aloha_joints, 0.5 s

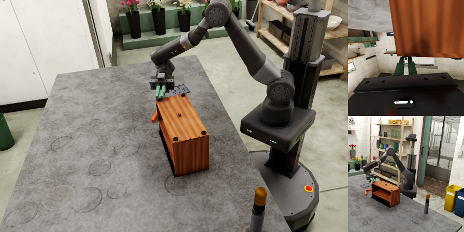R joints 62 47 71 78 95 60, 476 -353 198, 78 61 -14, -62 79 0, 10. Torso joints 355. Base. Camera 1167 478 867, -55 -60 -59, -69 72 -8
[1.084, 0.829, 1.239, 1.367, 1.666, 1.050, 0.09, 0.355, 0.000, 0.000, 0.000]

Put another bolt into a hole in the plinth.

[1.092, 0.817, 1.230, 1.365, 1.677, 1.069, 0.09, 0.355, 0.000, 0.000, 0.000]
